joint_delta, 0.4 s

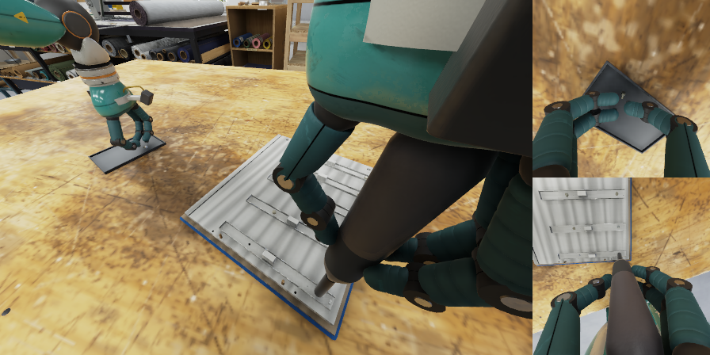R joints 104 35 -89 129 -89 76 43, 254 -23 161, -2 -6 -100, -32 -95 6, 21, tips 0 -18 143, 12 21 145, -12 18 146. L joints 46 65 -46 78 -106 78 -148, 473 433 14, 0 0 -100, -97 -23 0, 6, tips 0 12 129, 12 -11 130, -12 -11 130. Torso joints 480. Base. Head 15 45. Camera 187 21 277, 68 18 -71, 26 -97 0

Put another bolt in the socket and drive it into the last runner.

R498499499500497499500485t500522490i500476490m500486495 L500500500500500500500499t500499500i500500500m500500500 B500500500 E499500
